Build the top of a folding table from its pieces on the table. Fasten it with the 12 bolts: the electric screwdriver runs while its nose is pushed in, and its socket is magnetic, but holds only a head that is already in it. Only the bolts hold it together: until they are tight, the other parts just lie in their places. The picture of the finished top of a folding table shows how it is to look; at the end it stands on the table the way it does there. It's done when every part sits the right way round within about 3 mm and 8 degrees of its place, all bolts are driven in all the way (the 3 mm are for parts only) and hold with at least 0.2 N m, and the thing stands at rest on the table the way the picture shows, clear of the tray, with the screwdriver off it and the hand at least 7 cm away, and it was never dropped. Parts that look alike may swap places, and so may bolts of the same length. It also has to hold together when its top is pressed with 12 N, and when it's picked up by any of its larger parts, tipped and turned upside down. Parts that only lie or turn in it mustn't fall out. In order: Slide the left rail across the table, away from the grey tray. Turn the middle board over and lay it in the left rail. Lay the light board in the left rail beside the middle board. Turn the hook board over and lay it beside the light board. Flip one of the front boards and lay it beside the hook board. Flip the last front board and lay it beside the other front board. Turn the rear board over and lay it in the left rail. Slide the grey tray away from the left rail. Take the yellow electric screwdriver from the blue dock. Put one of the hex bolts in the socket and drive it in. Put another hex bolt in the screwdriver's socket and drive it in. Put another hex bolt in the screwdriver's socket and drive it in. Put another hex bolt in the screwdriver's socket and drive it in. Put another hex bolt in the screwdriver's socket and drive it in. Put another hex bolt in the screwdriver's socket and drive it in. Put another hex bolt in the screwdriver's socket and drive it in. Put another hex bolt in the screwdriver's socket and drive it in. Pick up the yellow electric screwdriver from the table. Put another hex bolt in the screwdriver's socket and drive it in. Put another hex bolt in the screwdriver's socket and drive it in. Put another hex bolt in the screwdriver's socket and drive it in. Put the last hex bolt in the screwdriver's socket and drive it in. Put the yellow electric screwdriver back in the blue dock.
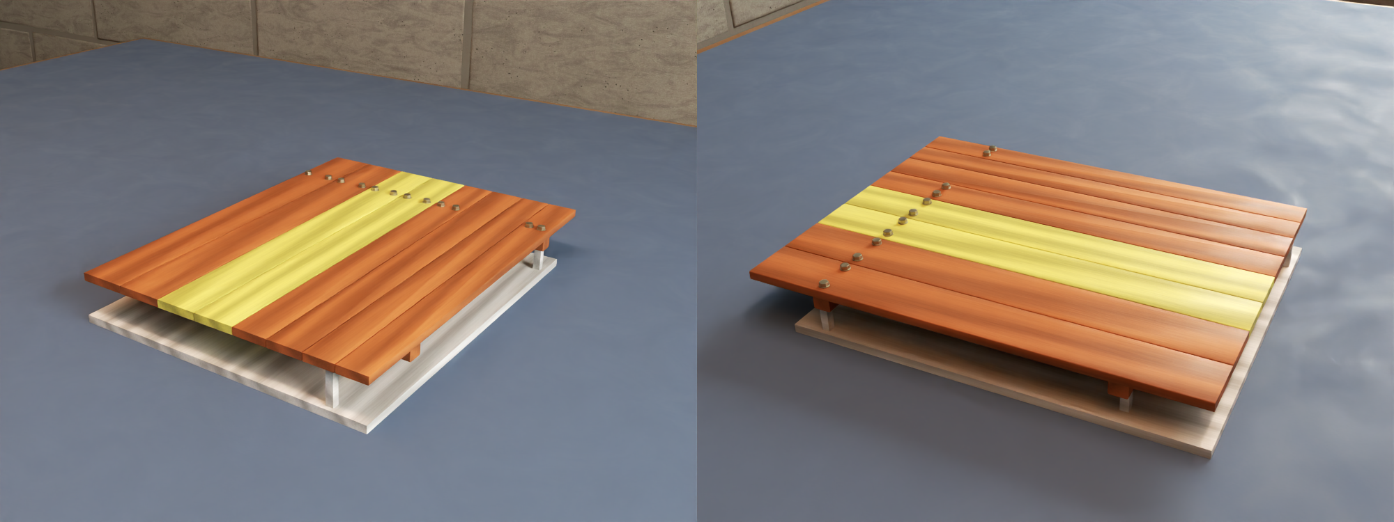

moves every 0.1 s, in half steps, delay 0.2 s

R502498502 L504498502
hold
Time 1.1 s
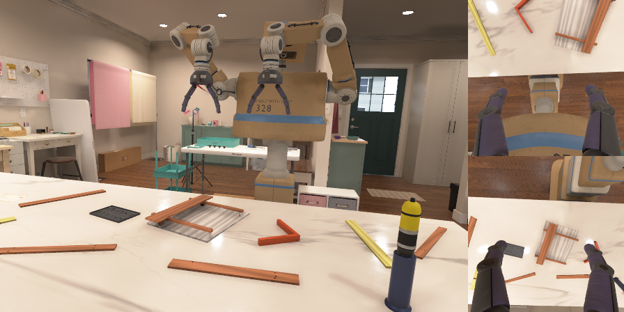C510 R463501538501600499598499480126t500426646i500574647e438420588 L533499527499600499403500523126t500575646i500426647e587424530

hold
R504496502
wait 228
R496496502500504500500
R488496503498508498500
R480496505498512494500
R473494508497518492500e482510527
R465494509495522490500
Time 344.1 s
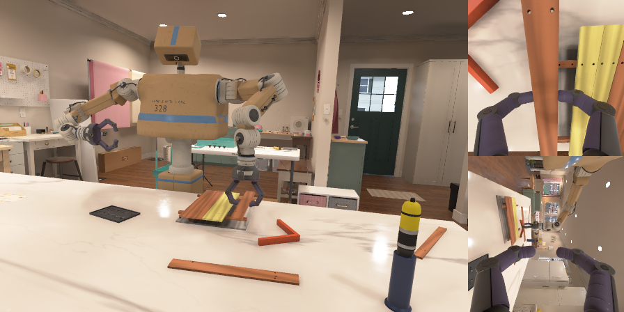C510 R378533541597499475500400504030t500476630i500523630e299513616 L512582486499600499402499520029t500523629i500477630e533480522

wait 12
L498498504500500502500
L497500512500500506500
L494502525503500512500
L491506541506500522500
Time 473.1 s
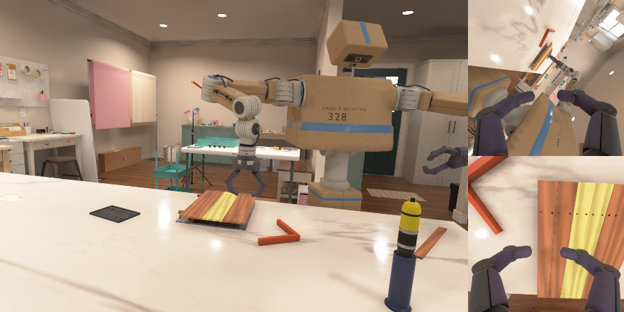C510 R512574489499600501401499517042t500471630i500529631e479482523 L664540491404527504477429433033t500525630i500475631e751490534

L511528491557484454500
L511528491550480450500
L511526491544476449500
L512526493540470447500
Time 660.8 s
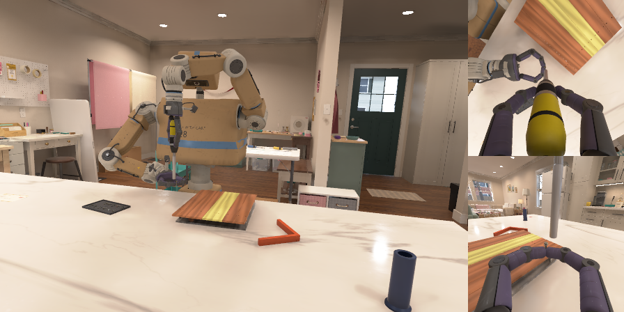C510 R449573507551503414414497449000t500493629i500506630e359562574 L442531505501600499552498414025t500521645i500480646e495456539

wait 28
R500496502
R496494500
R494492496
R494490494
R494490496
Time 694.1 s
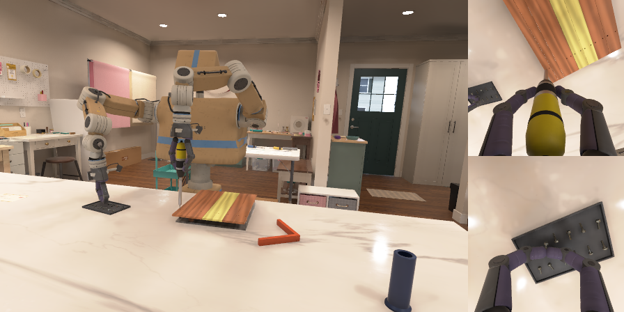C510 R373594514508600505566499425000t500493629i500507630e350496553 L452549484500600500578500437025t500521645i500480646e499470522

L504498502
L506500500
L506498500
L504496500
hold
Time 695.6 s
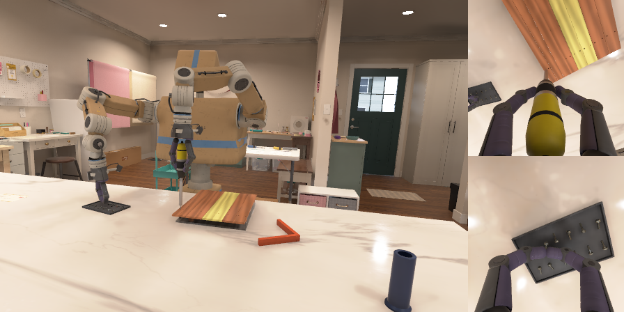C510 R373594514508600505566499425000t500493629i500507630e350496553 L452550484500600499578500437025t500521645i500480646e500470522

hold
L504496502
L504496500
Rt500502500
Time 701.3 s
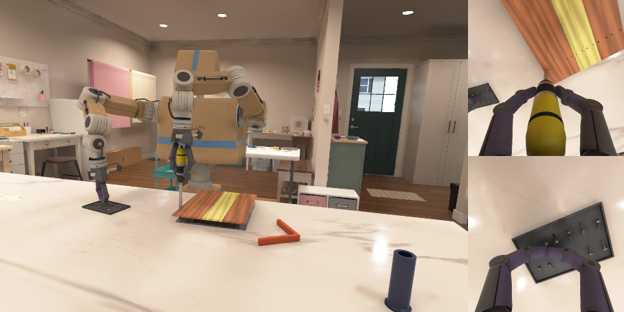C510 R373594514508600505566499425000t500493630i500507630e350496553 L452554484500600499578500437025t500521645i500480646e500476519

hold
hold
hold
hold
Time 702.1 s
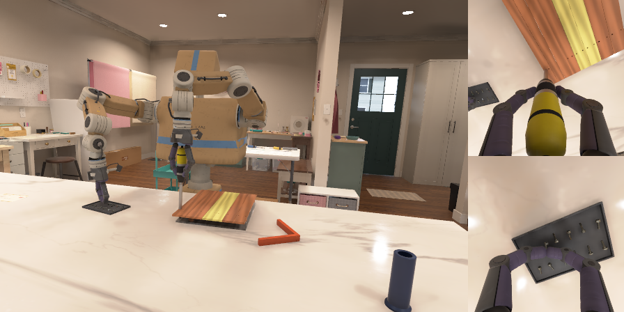C510 R373594514508600505566499425000t500493630i500507630e350496553 L452554484499600499578500438024t500521645i500480646e500476519

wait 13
Lt500478490
R502494502500502500500
R500486504500506500500 L504504504
R498474506500512500500 L506502502502500500500
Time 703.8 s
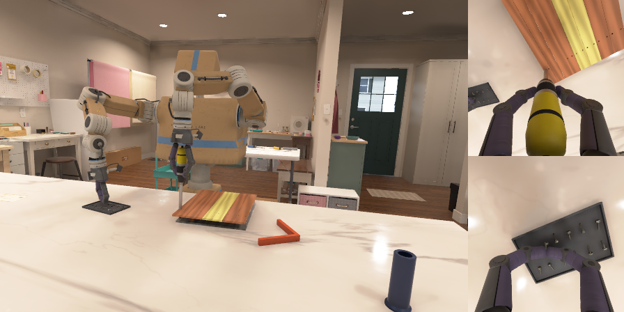C510 R373594514508600505566499425000t500493630i500507630e350496553 L452554484499600499578500437024t500521645i500480646e501476519

R495460510500522500500 L510502499504500502500
R489448515500532500500 L514502497506500506500
R480440524500542500500 L518502493511500511500t500478491
R472438532502548500500 L523502490513500515500
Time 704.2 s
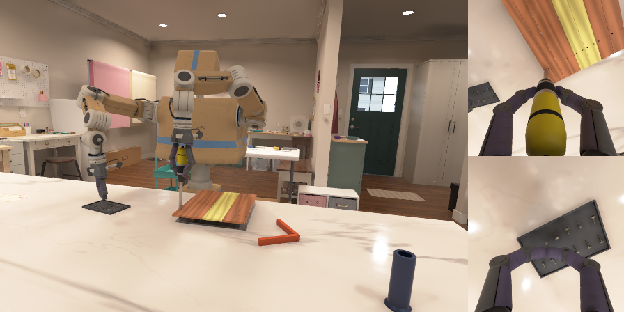C510 R372589515509600504559499419000t500493630i500507630e347494555 L453553483498600500578501437024t500521645i500480646e501476518

R461440541502550500500 L527504488515500517500
R453446548502550500500e452476560 L527506486517500519500
R450452552502552498500 L525508486515500517500
R446454556500552494500 L523506488513500515500
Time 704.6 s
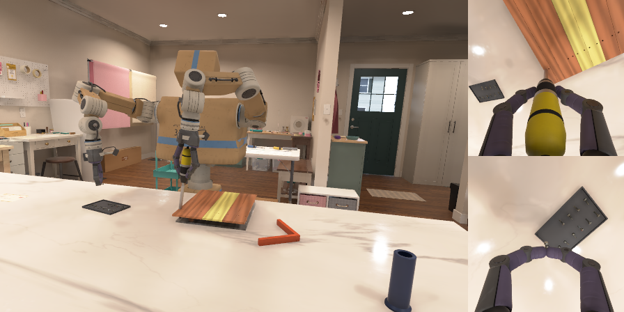C510 R366577522510600501528499404000t500493630i500507630e338489565 L456553481488599509577515438024t500521645i500480646e509478515

R445456562499552490500 L520504495511500511500
R449460564499552484500 L514498497509500507500
R455462564496550478500 L508490501
R460466561494544476500 L504482504
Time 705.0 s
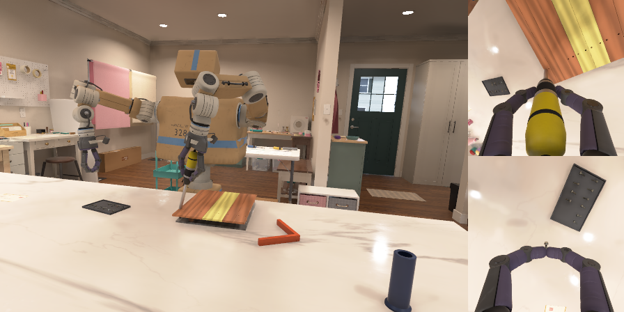C510 R355568535514599496490497401000t500493630i500507630e326487584 L460554478477596518575529440024t500521645i500480646e514481513

R468472559492536475500 L501474508498500498500t500477490i500531485
R478478550490530477500 L495472510494500494500
R487484539488522479500 L491474515491500489500
R494488533489516481500 L487474517489500485500
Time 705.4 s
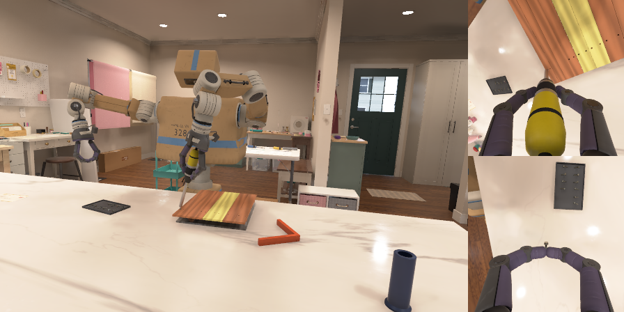C510 R346561548528595485457498410000t500493630i500507630e317495609 L460551477476595519574531440024t500521645i500480646e513480513

R502492524489512481500 L481474519485500481500
R511496517489508483500 L480472524485502481500
R519500511489504483500t500502499 L478472530485504481500e453468536
R526502504489500483500 L476472534487508485500
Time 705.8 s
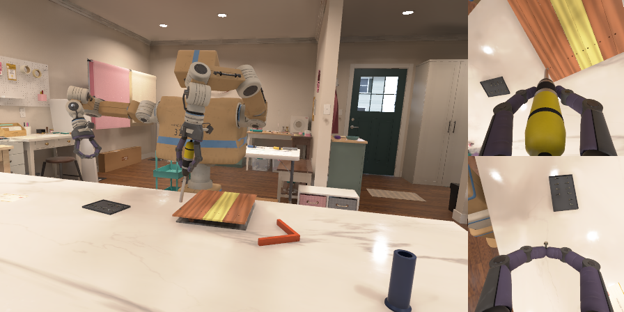C510 R345559554538589473446497416000t500493630i500507630e317505625 L457547480484598512577520439024t500521645i500480646e507474517

R532504500489496483500 L477470542489514489500e463466539
R538508493489496483500 L476468548493518492500
R543510489489496483500 L476466552498524494500
R549510482489494483500i500495497 L476466554500526498500
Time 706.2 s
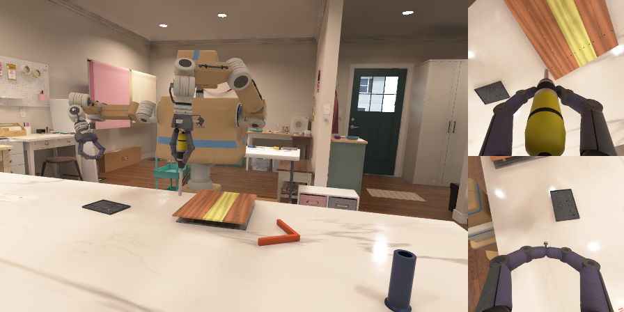C510 R349560555548581465444498417000t500493630i500507630e318510631 L452542486497600502575503434024t500521645i500480646e500467524

R553510478489492485500 L478468552500526500500
R558512474487492485500 L482470548502524500500
R560512471487494483500 L487476537502518500500
R564514469489494483500 L490484529502512500500
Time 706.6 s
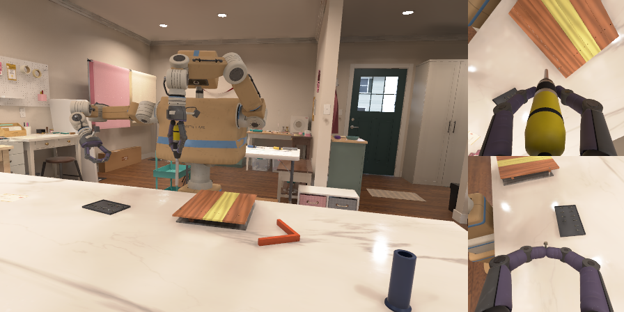C510 R360563551560570462448498415000t500493630i500506630e318511632 L445535498501600499561499420024t500521645i500480646e496461531

R566514467491494483500 L495490518500508500500
R570516465489494483500 L499494508500504500500
R571516463489496483500
R573516462489498483500e497506432
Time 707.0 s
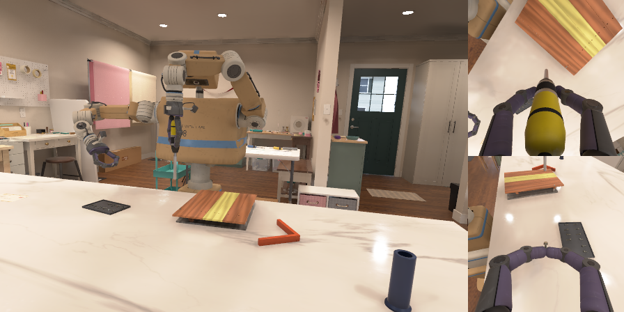C510 R374566544570559460452498412000t500493630i500506630e317509625 L442531505501600500552499415024t500521645i500480646e495459534

R573516462491498485500 Le498500500
R573514462491498485500e504522425 L504496504
R571512463489500485500 Le496498498
R571514463491502485500e515538431
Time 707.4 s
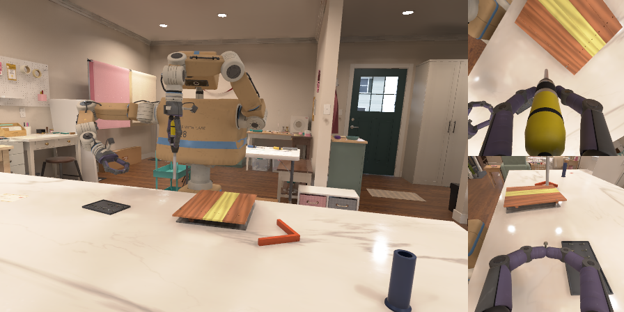C510 R387570537577549459454498411000t500493630i500506630e316508609 L442532504501600500552499414024t500521645i500480646e495459534

R573510460491502485500
R572516465491504485500t500503498
R570512465491506485500
R570508467491508487500e532546441
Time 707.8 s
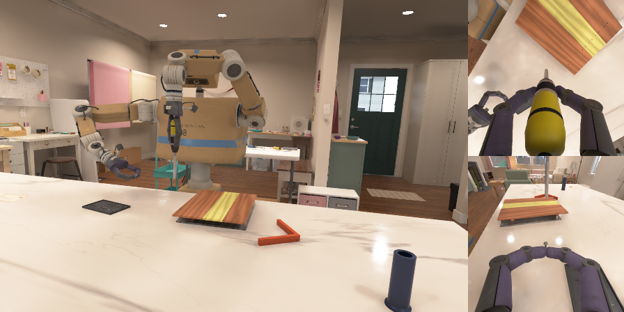C510 R404574527583536457455498411000t500493630i500506630e319515594 L442531505501600500552499414024t500521645i500480646e495459534

R566506469491508489500
R564506469493508488500
R560506471493510488500
R556506474491512489500
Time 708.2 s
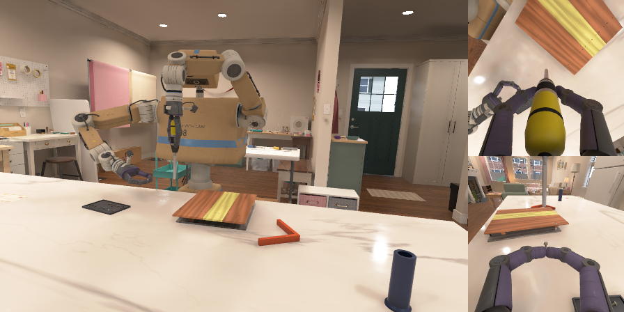C510 R419576520584525452451497413000t500493630i500506630e325524583 L442531505501600500552499414024t500521645i500480646e495459534

R554504478491514491500e540548469
R551502480493516492500
R549500482493518492500
R545498485493518492500
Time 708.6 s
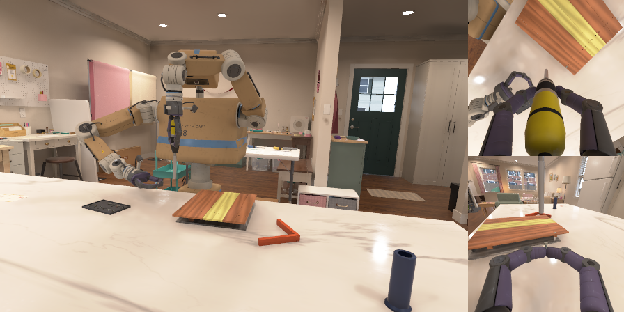C510 R431577513582515444444497417000t500493630i500506630e333535576 L442531505501600500552499414024t500521645i500480646e495459534

R539498489495518492500
R538496493496520494500
R532494496494522496500
R528492500496522496500
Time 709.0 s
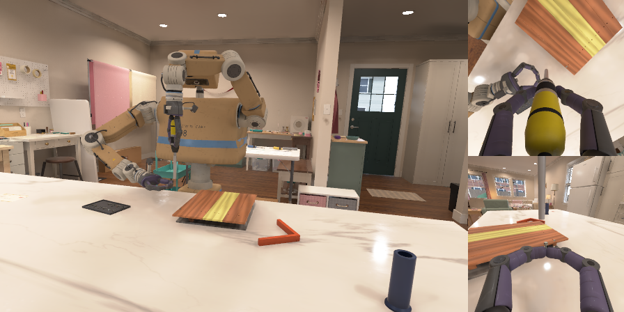C510 R440578509575508434434497425000t500493629i500506630e342545573 L442531505501600500552499414024t500521645i500480646e495459534

R522490504496522496500e540538501
R519490507498522498500
R514488505498522500500
R512488503498520500500
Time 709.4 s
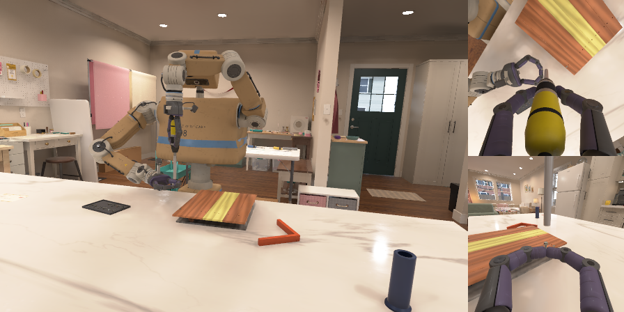C510 R445576508564504423423497436000t500493629i500506630e350554573 L442531505501600500552499414024t500521645i500480646e494459534

R510490501500514498500
R508490497500510498500
R508490495
R508492493
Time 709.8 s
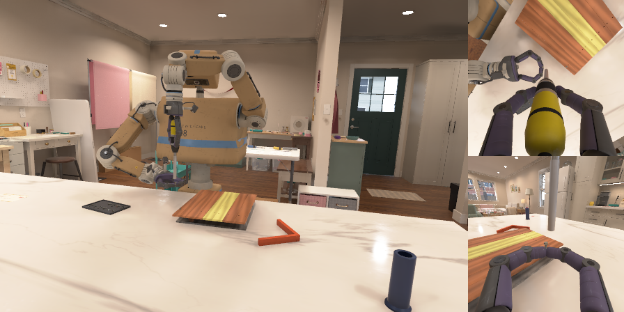C510 R447575509554503416416497446000t500493629i500506630e357560575 L442531505501600500552499414024t500521645i500480646e494459534

R506494496
R504496498
hold
R502496502
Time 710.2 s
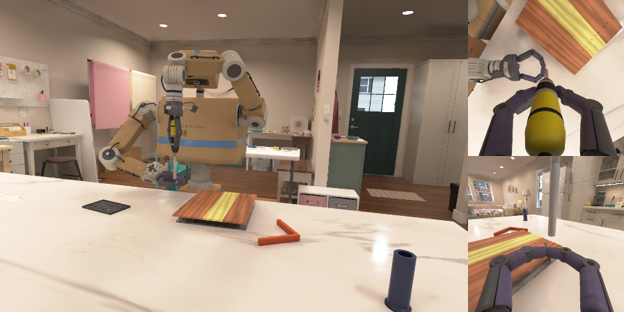C510 R449573507551503414414498449000t500493629i500506630e359561574 L442531505501600500552499414024t500521645i500480646e494459534

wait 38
Ri500496498
hold
hold
hold
hold
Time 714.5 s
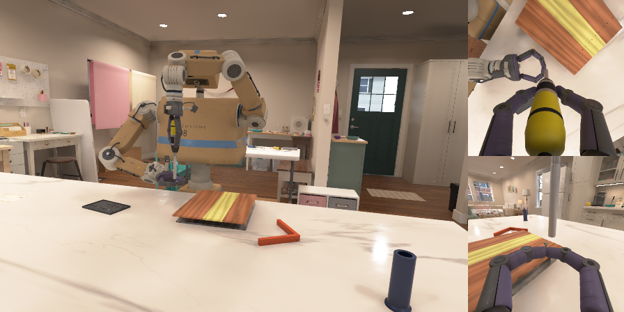C510 R449573507551503414414498449000t500493629i500506630e359561574 L442531505501600500552499414024t500520645i500480646e494459534

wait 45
Li500531486
hold
Lt500477489
Li500531485
hold
Lt500477490
hold
hold
hold
hold
hold
hold
L502496502500498500500
R500494498 L502496504500490500500
R498492496 L502496504500482500500e500498502
R496490496 L502496502500476500500
R496490496 L502496502500470500500
R498492498 L502498502500466500500
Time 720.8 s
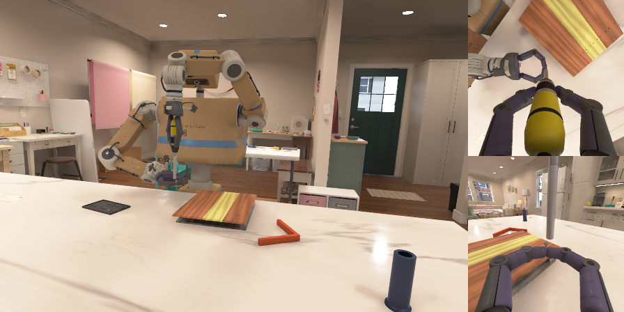C510 R448572506551503414414498449000t500493629i500506630e359560574 L442531504501600500559499420024t500520645i500480646e494459534

R500494500 L502496502500470500500e500500502
L504496502500478500500
R502496500 L504496504500486500500
L502496504500492500500
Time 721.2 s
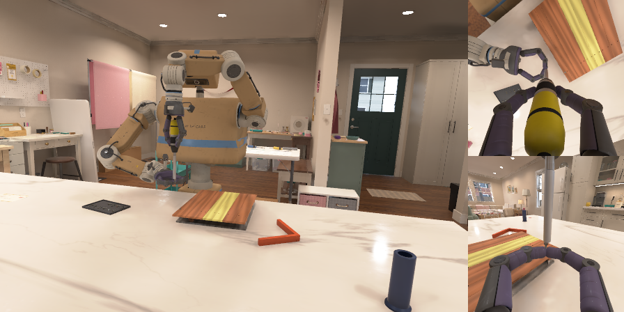C510 R448572505551503414414498449000t500493629i500506630e358559573 L442531503501600501575499433024t500520645i500480646e494459534

hold
hold
hold
hold
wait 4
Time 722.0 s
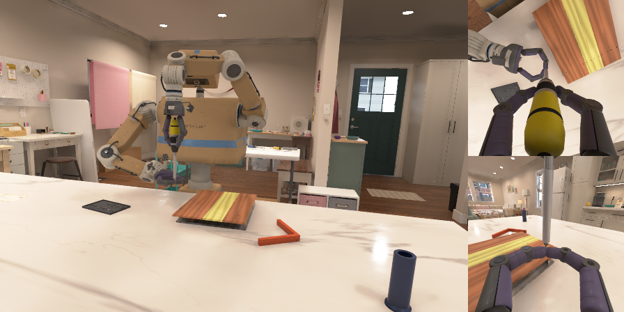C510 R448571505551503414414498449000t500493629i500506630e358559573 L442531503501600501579499439024t500520645i500480646e494459534

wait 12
L502498502
L504500502
Rt500503498 L504500502
L504498500
hold
L502498502500494500500
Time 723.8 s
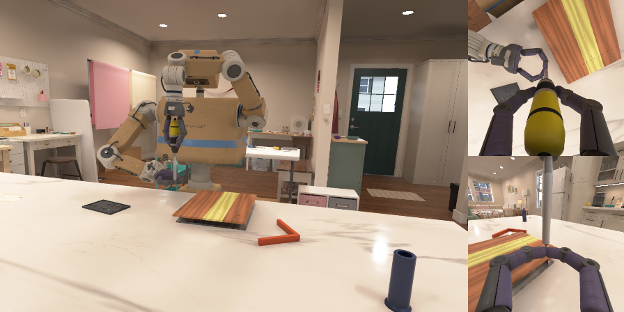C510 R448571505551503414414498449000t500493629i500506630e358559573 L443532503501600501579499439024t500520645i500480646e494459534

L502498504500488500500
L504496502498486500500
L504496502498486500500
L504498504500486500500i500532485
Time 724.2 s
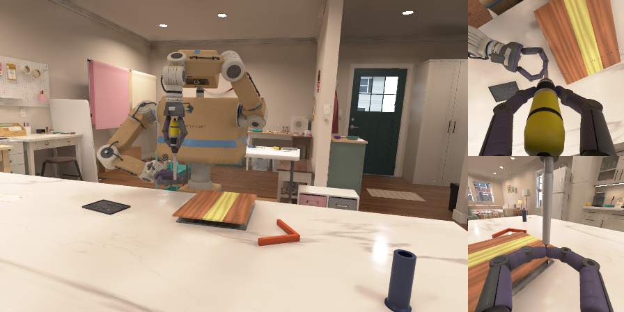C510 R448571505551503414414498449000t500493629i500506630e358559573 L443532503501600500582499443024t500520645i500480646e494459534

L502498504500488502500
L502496502500490502500
L502496502500492500500
L502498502500492500500
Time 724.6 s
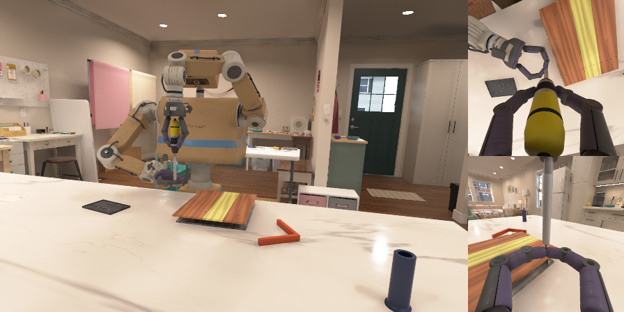C510 R448571505551503414414498449000t500493629i500506630e358559573 L443532503501600500587499451024t500520645i500480646e495460533

L502498502500492500500
L502496502500492500500
L502496504500492500500
L502496504500494500500
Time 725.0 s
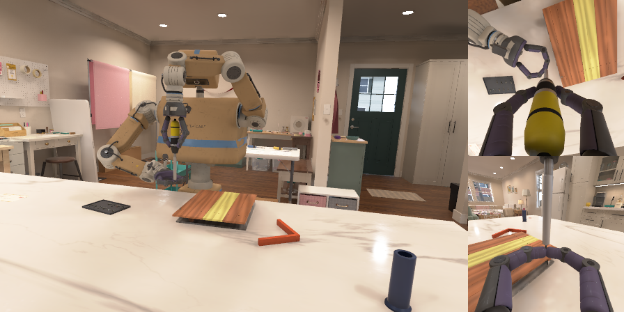C510 R448571505551503414414498449000t500493629i500506630e358559573 L443532502501600501590499457024t500520645i500480646e495460532

L504496502500494500500
L504496502500494500500
L502498502500494500500
L502498504500492500500
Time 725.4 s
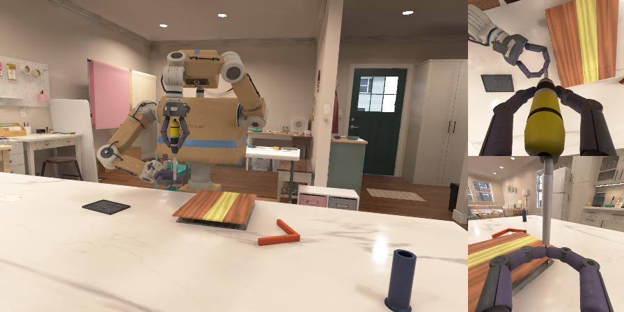C510 R448571505551503414414498449000t500493629i500506630e358559573 L443532502501600501592499461024t500520645i500480646e494460532

L502496504500492500500
L502496504500494500500
L502498502500494500500
L504498502500492500500
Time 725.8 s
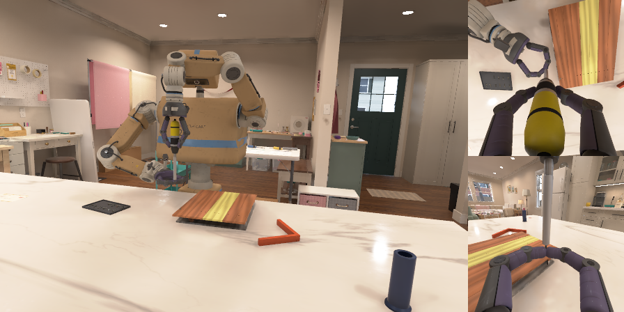C510 R448571505551503414414498449000t500493629i500506630e358559573 L443532502501600501594499466024t500520645i500480646e494461532

L504496504500490500500
L502496504498490500500
L502498502498490500500
L504498502500488500500
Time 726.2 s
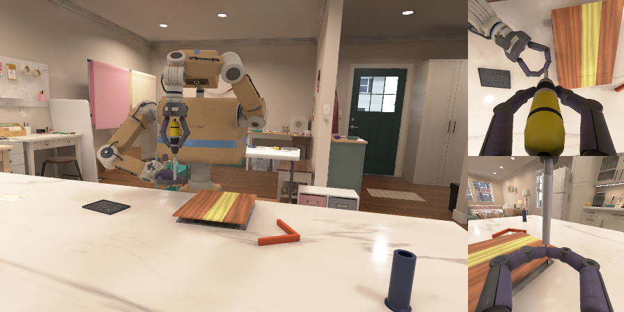C510 R448571505551503414414498449000t500493629i500506630e358559573 L443532502501600501596499472024t500520645i500480646e494461532

L504498502500486500500
L502496502500482500500
L502496504500482500500
hold
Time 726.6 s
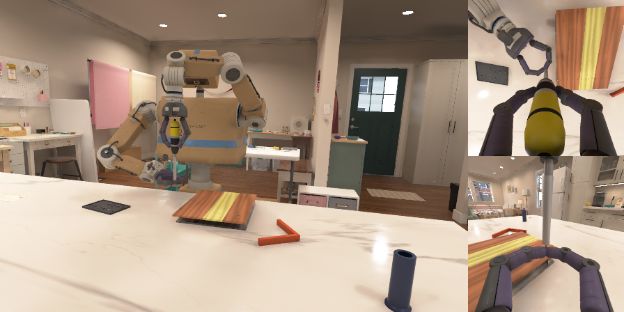C510 R448572505551503414414498449000t500493630i500506630e358559573 L444532501501600501598499481024t500520645i500480646e494462531

L504498502500500500500
hold
hold
hold
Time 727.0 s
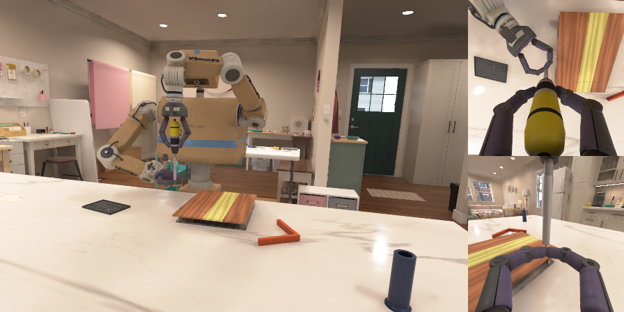C510 R448571505551503414414498449000t500493630i500506630e358559573 L444532501501600501599499487024t500520645i500480646e494462531

L502496504
Le495512492
hold
hold
hold
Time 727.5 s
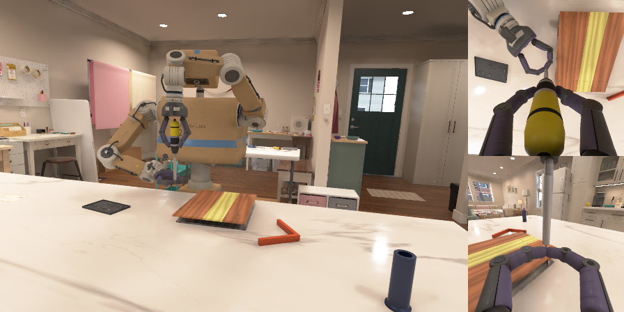C510 R448571505551503414414498449000t500493630i500506630e358559573 L444532501501600501599499486024t500520645i500480646e494463530

hold
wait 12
L502494502e499494508
hold
hold
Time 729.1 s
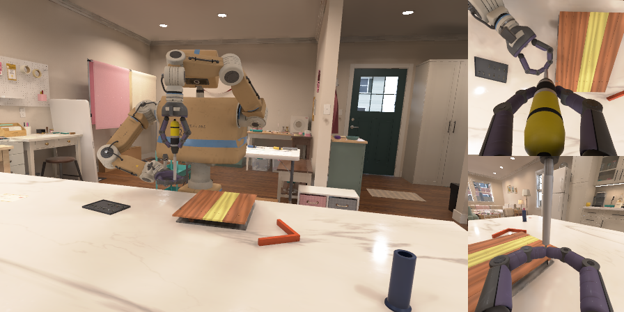C510 R448571505551503414414498449000t500493630i500506630e358559573 L444532501501600501599499486024t500520645i500480646e494463530

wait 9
Rt500502499i500498499 Li500532484
Rt500501500i500499500
Rt500498500i500502500
Rt500495500i500505500
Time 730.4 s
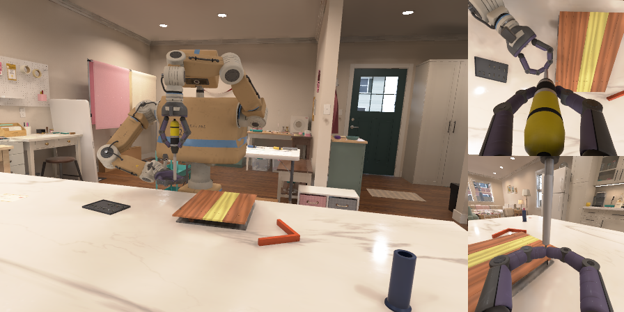C510 R448571505551503414414498449000t500493630i500506630e358559573 L444532501501600501599499486024t500520645i500480646e494462531

Rt500490501i500510500
Rt500492500i500508500
hold
hold
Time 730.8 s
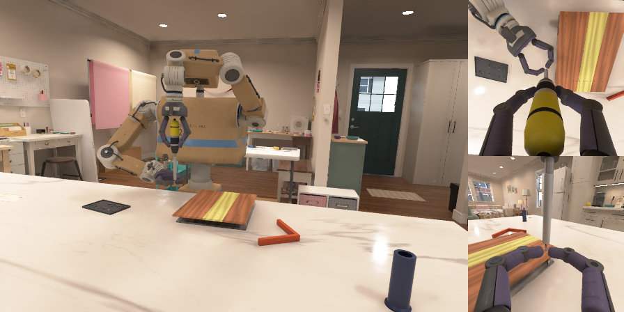C510 R448571505551503414414498449010t500486630i500512630e358559573 L444532501501600501599499486024t500520645i500480646e494462531

Ri500501501 Lt500478490
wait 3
R500498504
hold
R497500508
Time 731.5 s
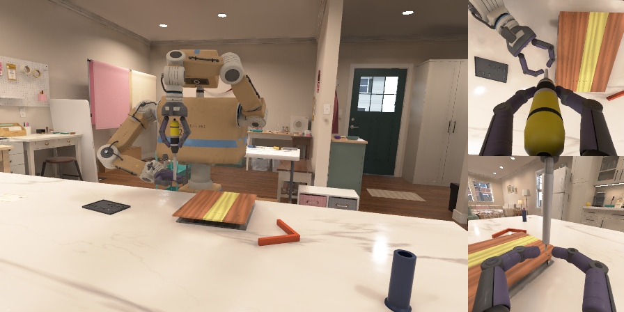C510 R448571505551503414414498449016t500483630i500516631e358559573 L444532501501600501599499486024t500520645i500480646e494462531

R493504515 L504496504
R490508523
R488508527
R490506521
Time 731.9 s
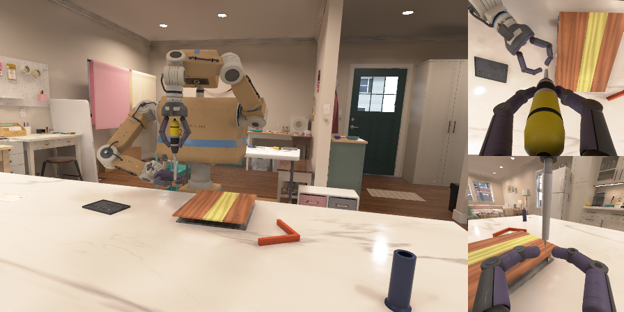C510 R447572507551503414414498449016t500483630i500516631e357559575 L444532501501600501599499486024t500520645i500480646e494462531

R495502510
hold
hold
hold
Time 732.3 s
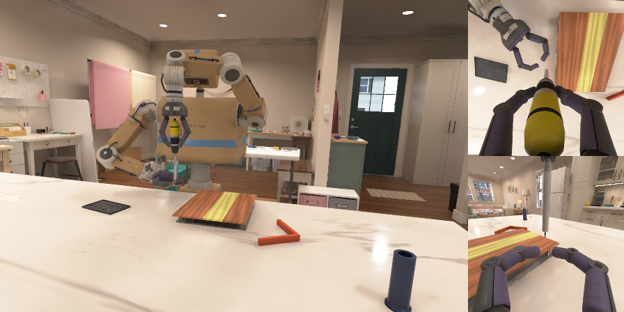C510 R444574510551503414414498449016t500483630i500516631e355560578 L444532501501600501599499486024t500520645i500480646e494462531

hold
hold
hold
hold
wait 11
